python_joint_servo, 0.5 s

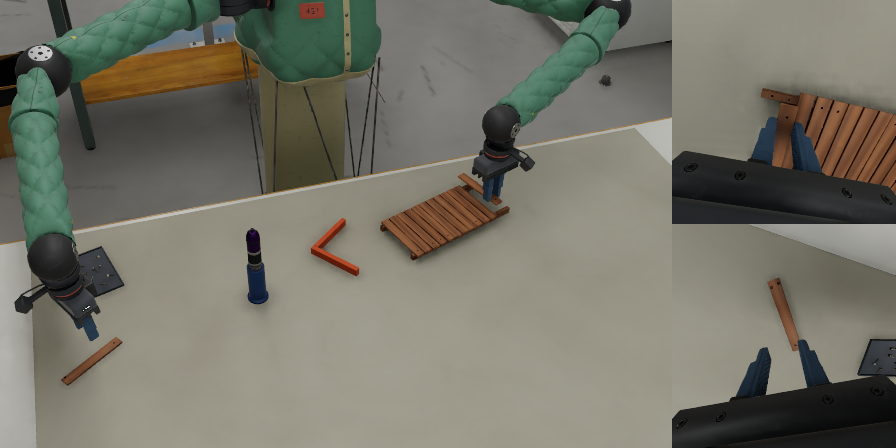R joints 90 63 -102 65 -80 79 62, 845 -717 107, 0 9 -100, -88 -48 -4, 36. L joints 79 60 -95 121 75 -79 -101, 648 278 57, 4 1 -100, 29 -96 0, 20. Torso joints 632. Base. Camera 1988 -552 1357, -70 22 -68, 29 96 1
right.servo_j([1.568, 1.106, -1.773, 1.141, -1.397, 1.378, 1.083])
right.gripper.move(0.036)
left.servo_j([1.384, 1.047, -1.662, 2.104, 1.308, -1.385, -1.755])
left.gripper.move(0.020)
torso.move(0.632)
base.move(0.000, 0.000, 0.000)

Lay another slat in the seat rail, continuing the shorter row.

right.servo_j([1.579, 1.077, -1.895, 1.124, -1.426, 1.281, 0.993])
left.servo_j([1.400, 1.050, -1.668, 2.109, 1.318, -1.386, -1.754])
left.gripper.move(0.016)
torso.move(0.626)
